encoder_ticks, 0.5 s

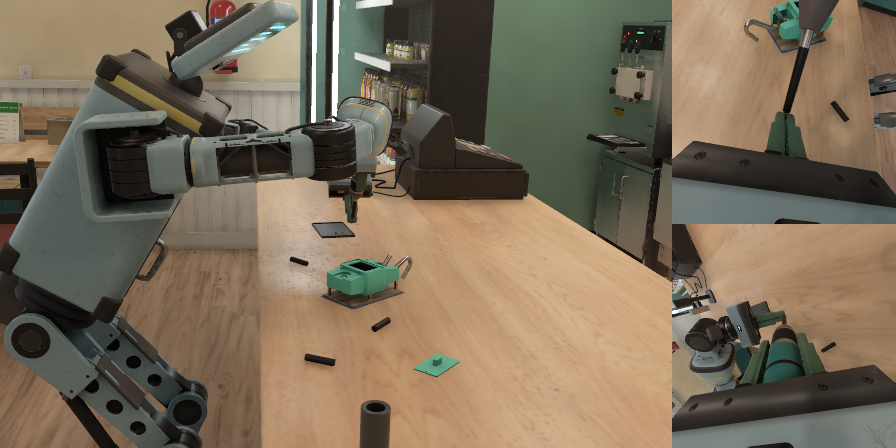R joints 125 3 -87 78 -75 55 -108, 515 180 222, 1 64 -77, 0 -77 -64, 37. L joints 90 65 -64 92 121 -72 106, 512 295 98, 0 -71 -70, -100 0 0, 2. Torso joints 361. Base. Camera 293 -1575 578, 9 96 -26, 100 -9 2
3467,2086,1057,2938,1191,2678,819,37,3072,2791,1317,3097,3424,1233,3258,2,361,0,0,2048

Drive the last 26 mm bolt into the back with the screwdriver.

3460,2076,1053,2928,1186,2672,817,0,3072,2791,1318,3098,3427,1233,3258,0,361,0,0,2048
